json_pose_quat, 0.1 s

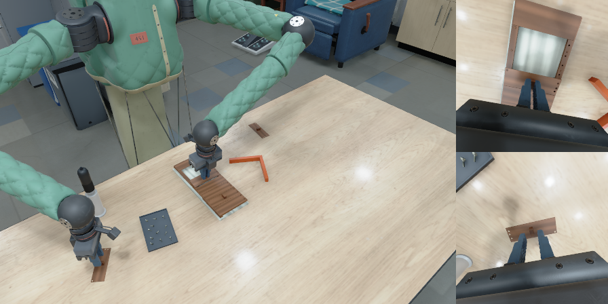R 715 -547 798, 0 0 -100, 83 -56 0, 24. L 636 -102 801, -13 0 -99, 3 100 -1, 7. Base. Camera 1422 -591 1693, -61 46 -65, 62 78 -2
{"right": {"position": [0.715, -0.547, 0.798], "rotation": [0.001, 0.883, 0.469, 0.000], "gripper": 0.024}, "left": {"position": [0.636, -0.102, 0.801], "rotation": [0.068, -0.015, -0.998, 0.003], "gripper": 0.007}, "base": [0.000, 0.000, 0.000]}

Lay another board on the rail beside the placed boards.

{"left": {"position": [0.637, -0.102, 0.798], "rotation": [0.065, -0.015, -0.998, 0.003], "gripper": 0.000}}
